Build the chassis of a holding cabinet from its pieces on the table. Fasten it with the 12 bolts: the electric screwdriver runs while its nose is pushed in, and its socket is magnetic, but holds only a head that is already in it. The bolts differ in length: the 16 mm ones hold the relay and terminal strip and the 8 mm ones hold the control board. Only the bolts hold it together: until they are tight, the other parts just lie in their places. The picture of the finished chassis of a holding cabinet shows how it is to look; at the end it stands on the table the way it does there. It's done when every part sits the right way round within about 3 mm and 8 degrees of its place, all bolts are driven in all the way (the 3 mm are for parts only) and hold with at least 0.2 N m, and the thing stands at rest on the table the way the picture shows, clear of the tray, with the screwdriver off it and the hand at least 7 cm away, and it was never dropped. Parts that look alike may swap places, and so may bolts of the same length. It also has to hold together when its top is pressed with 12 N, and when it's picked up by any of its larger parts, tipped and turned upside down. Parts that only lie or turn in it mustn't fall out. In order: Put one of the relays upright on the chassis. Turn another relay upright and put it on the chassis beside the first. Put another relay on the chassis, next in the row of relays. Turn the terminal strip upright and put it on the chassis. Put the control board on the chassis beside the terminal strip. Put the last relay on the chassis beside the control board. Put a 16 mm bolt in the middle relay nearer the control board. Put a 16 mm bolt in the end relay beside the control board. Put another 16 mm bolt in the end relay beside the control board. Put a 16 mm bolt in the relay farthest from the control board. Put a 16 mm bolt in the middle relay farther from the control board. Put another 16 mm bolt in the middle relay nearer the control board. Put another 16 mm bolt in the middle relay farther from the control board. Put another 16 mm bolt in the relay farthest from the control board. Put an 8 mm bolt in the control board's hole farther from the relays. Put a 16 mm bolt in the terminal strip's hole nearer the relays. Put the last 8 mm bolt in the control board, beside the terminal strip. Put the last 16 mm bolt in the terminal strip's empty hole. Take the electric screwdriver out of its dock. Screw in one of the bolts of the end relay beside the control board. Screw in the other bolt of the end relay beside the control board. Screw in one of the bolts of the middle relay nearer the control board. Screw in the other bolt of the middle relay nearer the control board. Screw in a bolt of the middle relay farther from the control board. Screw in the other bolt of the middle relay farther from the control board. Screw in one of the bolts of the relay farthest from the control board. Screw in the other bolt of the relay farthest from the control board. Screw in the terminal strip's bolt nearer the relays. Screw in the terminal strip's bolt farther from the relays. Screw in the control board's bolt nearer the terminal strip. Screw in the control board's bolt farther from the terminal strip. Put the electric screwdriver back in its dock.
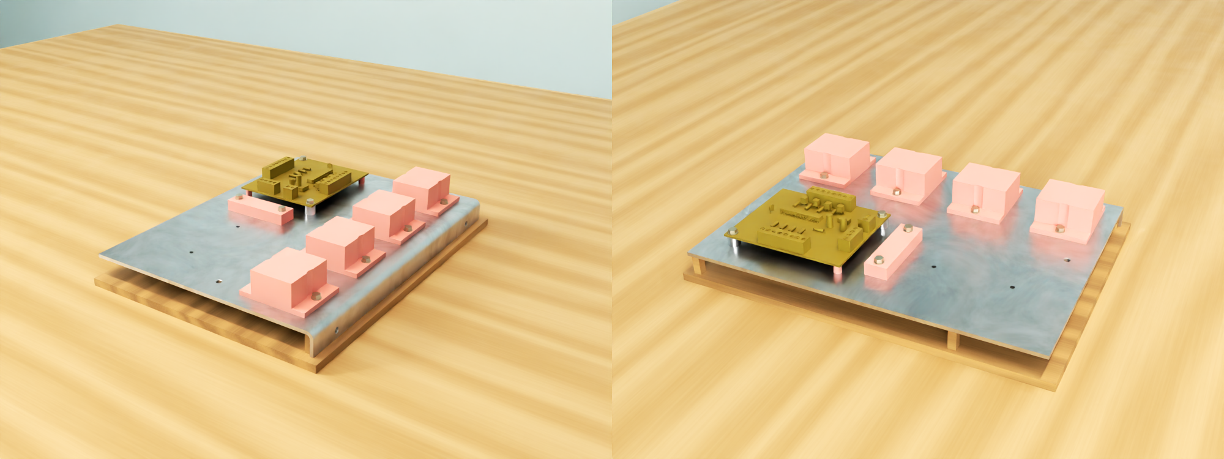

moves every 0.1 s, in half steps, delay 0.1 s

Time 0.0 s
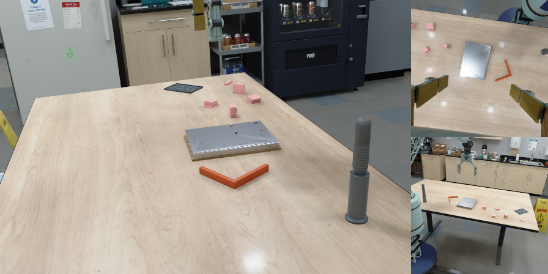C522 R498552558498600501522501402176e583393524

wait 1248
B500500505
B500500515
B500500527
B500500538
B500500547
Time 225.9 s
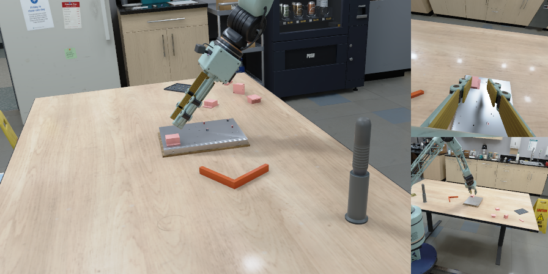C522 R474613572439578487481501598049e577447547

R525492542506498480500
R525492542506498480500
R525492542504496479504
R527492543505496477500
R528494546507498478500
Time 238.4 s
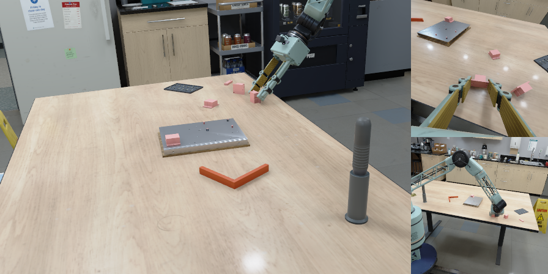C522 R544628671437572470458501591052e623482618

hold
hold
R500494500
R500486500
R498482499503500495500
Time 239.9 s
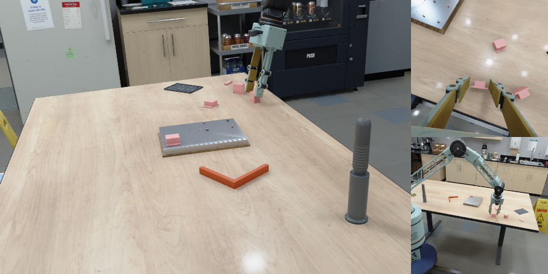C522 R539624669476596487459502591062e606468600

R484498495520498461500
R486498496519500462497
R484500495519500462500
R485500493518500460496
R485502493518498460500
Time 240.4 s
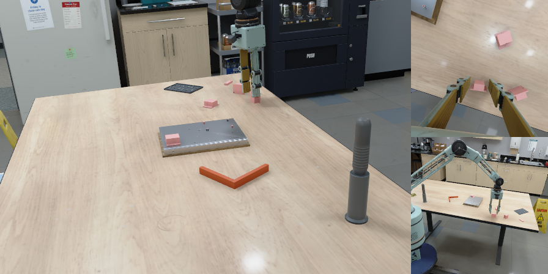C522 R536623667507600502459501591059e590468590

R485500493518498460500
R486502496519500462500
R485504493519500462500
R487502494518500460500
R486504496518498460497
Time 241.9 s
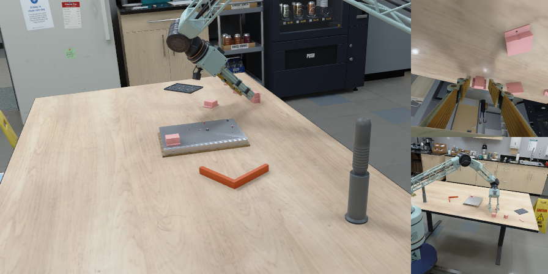C522 R529624664565570529459501591058e551498578

hold
hold
hold
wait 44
R502500501500500500503
R505504503
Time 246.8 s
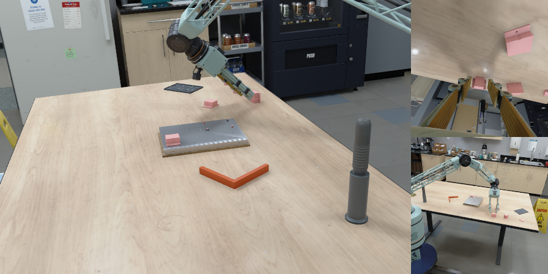C522 R529625664565570529459501591054e551499578

R513510506501500498493
R520520510
R523524512
R521520511502500501500
R515514507
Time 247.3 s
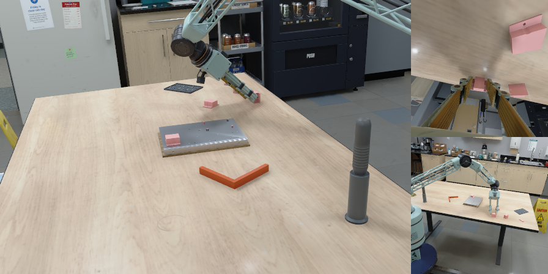C522 R533629666566570529459501591047e552500580

hold
R502502501
R500498500500500500460
R500500500500500500460
R500500500500500500465
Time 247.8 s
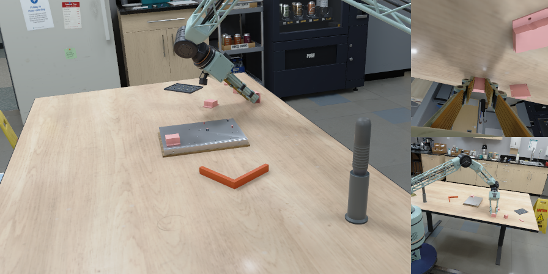C522 R535630667565570529459500591032e553500581

hold
hold
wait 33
R500496500
R500486500
R498468496499500502500
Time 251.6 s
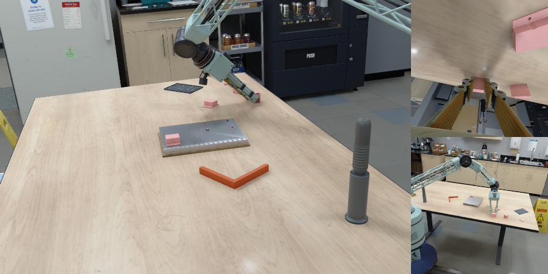C522 R535629667565570529459500591032e553500581

R495450490497502505500
R483444470494502513500
R470450446489504524500
R460458425485506531500
R455462417482508536500
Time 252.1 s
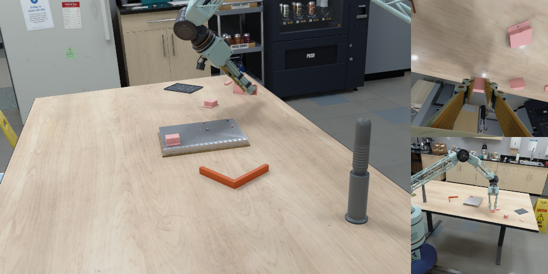C522 R529617657555579525460499592032e559483574

R455464417481508538500
R455468417480508539500
R454472419480508539500
R457474418482508540500
R457476418482508540500
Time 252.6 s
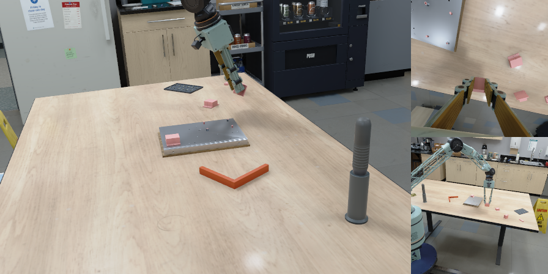C522 R519610638532594513465499594032e568466566

R458478417482508540500
R457484418482508540500
R459488415484508540500
R459492415484506540500
R457496414483506541500
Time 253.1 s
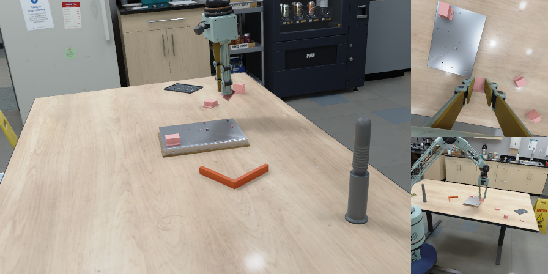C522 R507605614497600501472499596032e582447555

R460500418484506540500
R462502422485506538500
R466504426487504535500
R470506436490504531500
R473508445489504529500
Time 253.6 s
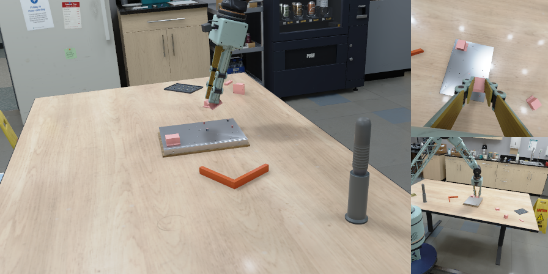C522 R499606597470595493476499597032e588441550

R474508451491504525500
R475512453492502523500
R478512453493502522500
R480512457493502522500
R480512457493502522500
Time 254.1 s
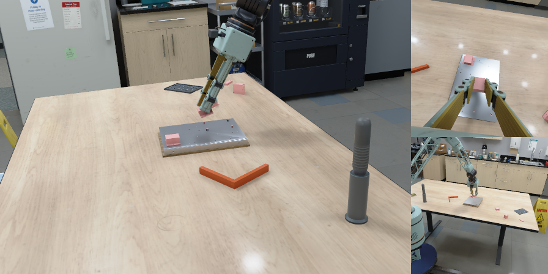C522 R493608584452587490480500598032e589439548

R477514457493502522500
R477516454494502520500
R477514454494502520500
R477520457496502521500
R481536462497502519500
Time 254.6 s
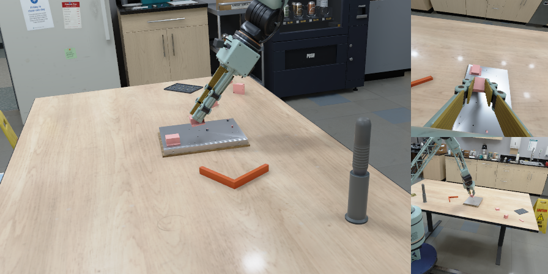C522 R487612572437576488482501598032e584443548

R485548472498502515500
R492542486
R498528496498500503500
hold
hold
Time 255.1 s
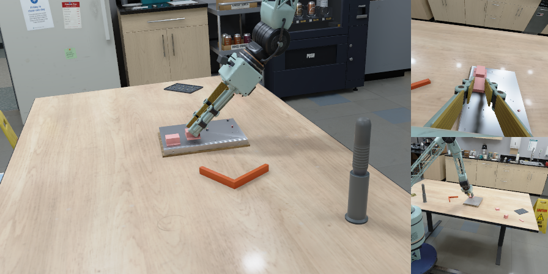C522 R485620568431572487483501599032e577449552

hold
hold
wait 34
R502504501
R503508499
R503512499
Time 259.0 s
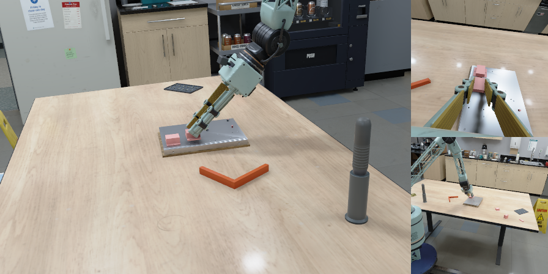C522 R485621568432572487483501598032e577450552

R503512499
R500510500
R500506500
R500504500
hold
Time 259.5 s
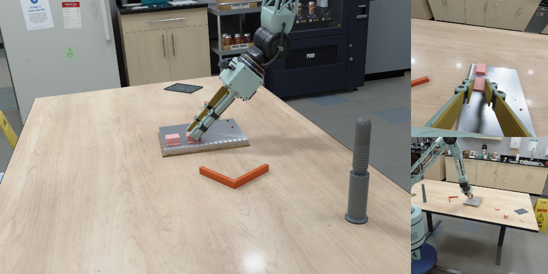C522 R486623568431571487483501599032e576451554

hold
hold
hold
hold
hold
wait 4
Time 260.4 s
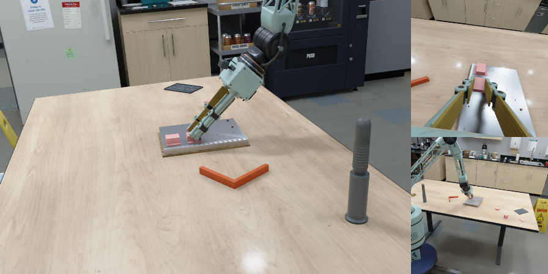C522 R486623568431572487483501598032e576451554

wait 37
R500502500500502500515
R500502500500502500512
hold
hold
hold
R500494500
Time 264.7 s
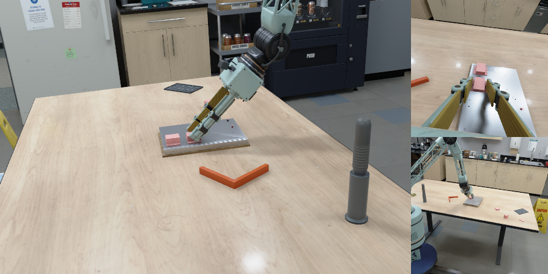C522 R486624568431572488484501599044e575452554

R500484500
R501466506501496498500
R500450514500490496500
R503452525502484494504
R502470534503478492500
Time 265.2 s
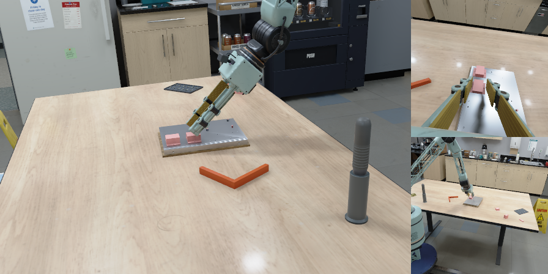C522 R486617569432572487481500598044e580447552

R503488540501472491500
R503492547501470491500
R505490548504468490500
R506490551504468490500
R505490555505466489500
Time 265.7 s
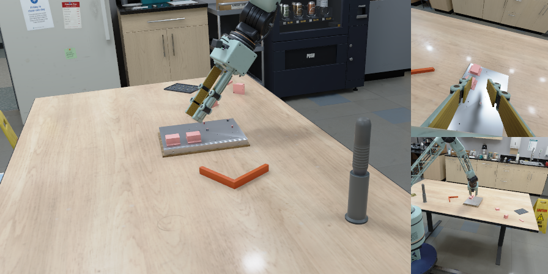C522 R486612579442578474459500591048e584448558

R505490560507464488500
R504490557509462489500
R504492557508462491500
R506494558508462491500
R504496557510462492500
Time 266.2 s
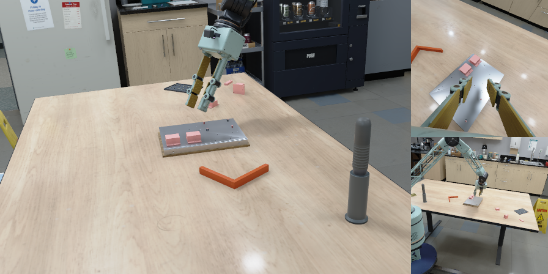C522 R487609594461584463432500573048e582455567

R505496555510462492500
R503498554511462493503
R503498554511462493500
R501498550513462494500
R502500553512462496500
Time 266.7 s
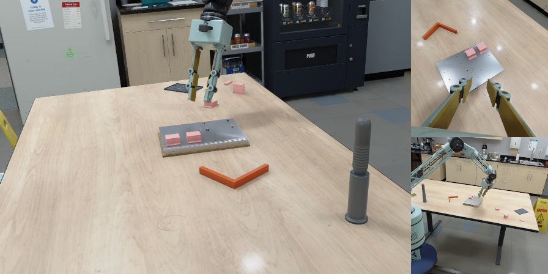C522 R489608609480590461411501546052e576465574

R503500552514462497500
R505504553514462497500
R504506550513460499500
R503508552513460499500
R503508552514462500505
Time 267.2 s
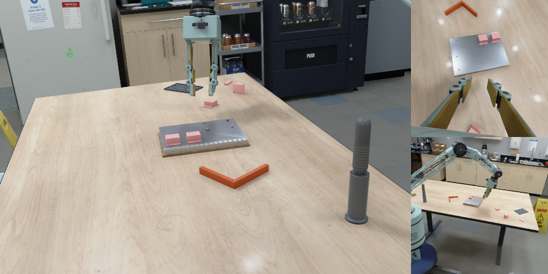C522 R490608623496594467401500514051e571474579

R504506550514462500500
R504508550513462501500
R504510550515460502500
R506512551514460504500
R506514551514462504497
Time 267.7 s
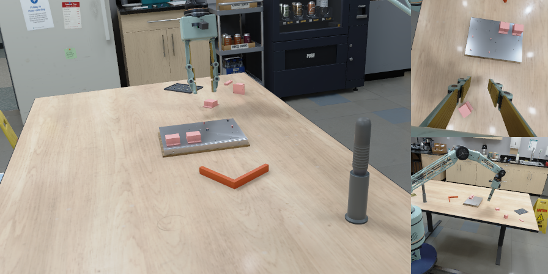C522 R492610637505597477402500480056e567481582

R507516552514462504500
R507514552515462507500
R507514552515460507500
R507516552514462509500
R507516552512462507500
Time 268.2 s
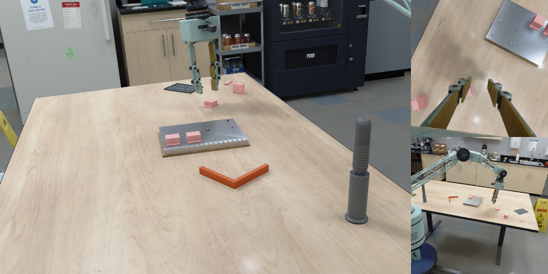C522 R494613651506599490414500448053e567484584

R509516553511462509500
R507520549511464509500
R508528540511470509500
R505532527507478507500
R502530511
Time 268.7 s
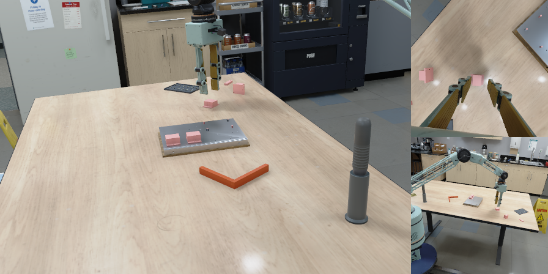C522 R496618663501600499435500424053e570485588

R499524502
hold
R498502499502500501500
hold
hold
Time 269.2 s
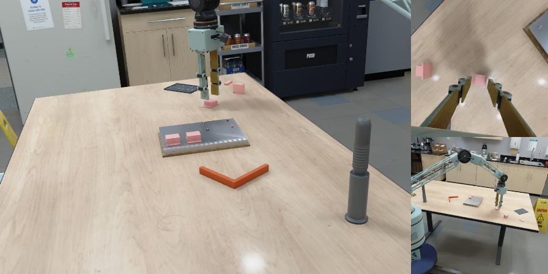C522 R497623665500600501438501421053e570486589

hold
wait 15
R500502500500500500503
R500508500500500500503
R503516499500500500492
R503528499
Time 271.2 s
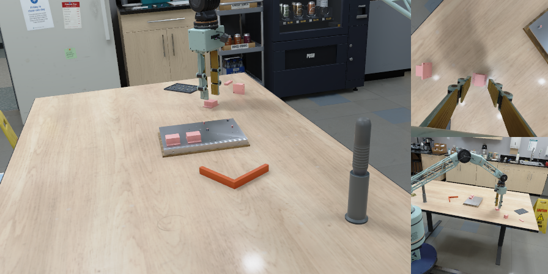C522 R496623665499600501438501421056e570486588

R503534499
R500530500
R500520500500498500500
R500508500
hold
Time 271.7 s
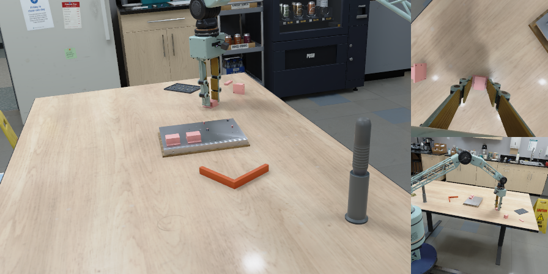C522 R497630665500600501439500421047e569489590

hold
R500500500500500500460
R500502500500500500460
R500500500500500500460
R500500500500500500460
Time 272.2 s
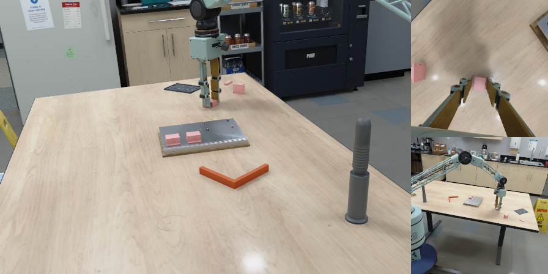C522 R497630665500600501439501421040e569489590

hold
hold
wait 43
R500494500
R500486500
R501468498
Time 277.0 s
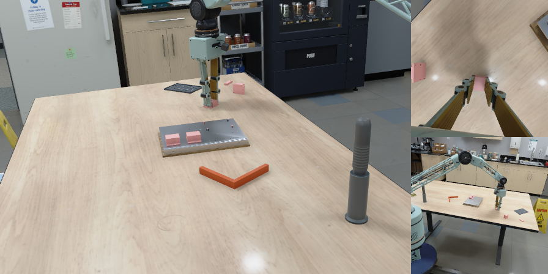C522 R497630665500600501439501421032e569489590

R500450496496502502500
R501440484489502507500
R503442473477504514500
R505450463469504518500
R504454460464504522500
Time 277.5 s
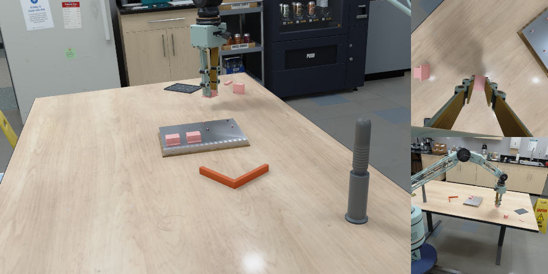C522 R497618662495600495438493422032e573483589

R502458456464504522500
R502466459464504522500
R503470457464504522500
R505476458463506524500
R505482456463506524500
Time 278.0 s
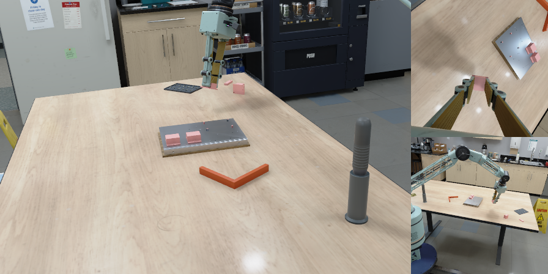C522 R498608651477593470439463430032e583479594

R505486458463506524500
R505494456465506525500
R505498458465506525500
R505504456466506524500
R505510458466506524500
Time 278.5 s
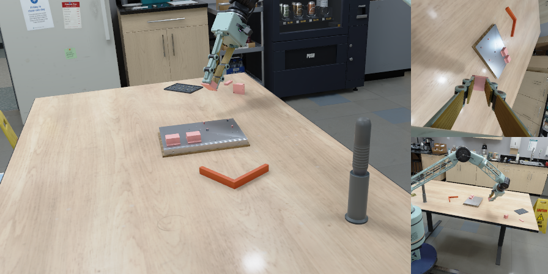C522 R499605640458575449446434447032e590480601

R504512460472504522500
R503510469476504520500
R503506476481504514500
R502506485486502510500
R502504489
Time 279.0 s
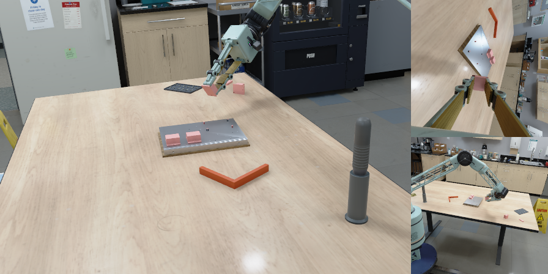C522 R500607631444555437456417466032e594486607

hold
hold
hold
hold
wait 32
R499498497500502500500
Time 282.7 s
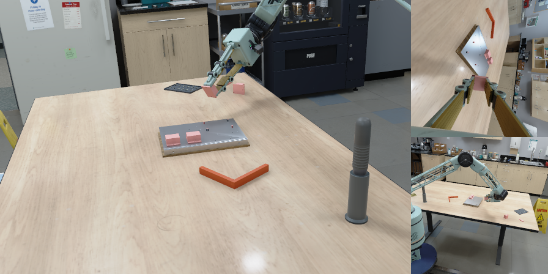C522 R500608630443551436458415468032e594488608

R499498494501504498500
R499494487504510493500
R497492482507516488500
R497488475512524481500
R498486470514528478500
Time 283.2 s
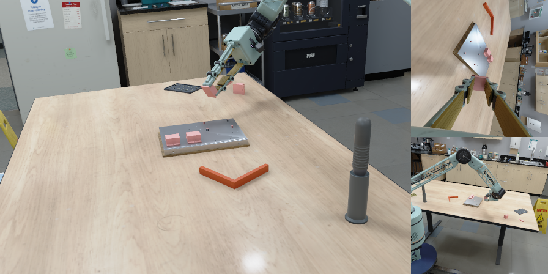C522 R500607627440555442452417471032e595482605

R499484464513530475500
R498484466513530473500
R496486465511530471500
R495486464508530472500
R495488466505530473500
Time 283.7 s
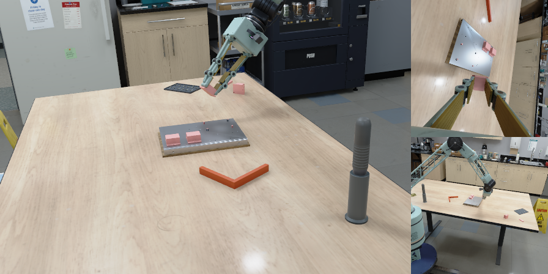C522 R499603619440572465430431481032e597459586

R496490469504532474500
R496494469504532474500
R497494467502532475500
R498496470501532477500
R498498473498534477500
